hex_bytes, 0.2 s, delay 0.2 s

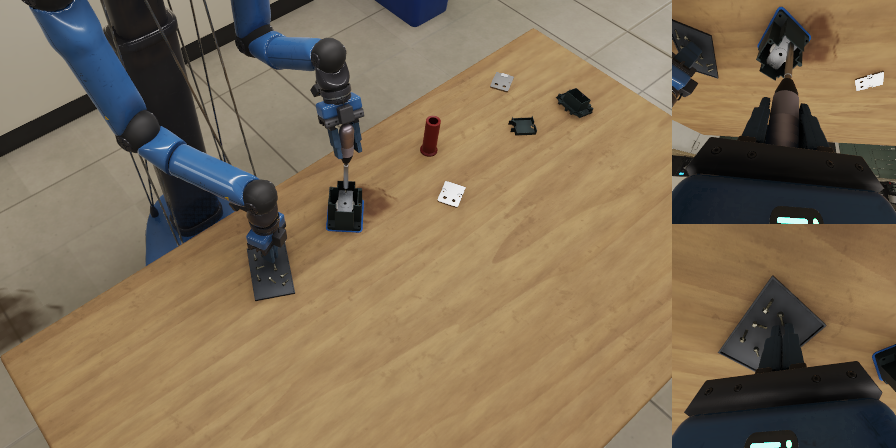R -166 1331 864, 1 100 -1, 45 0 89, 6. L 20 1146 1035, 19 88 -43, 91 0 41, 39. Base. Camera 1359, -1 81 58, 100 1 0

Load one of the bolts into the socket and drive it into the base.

81980082E800800800EA280E7FB807800800800FC8800800800
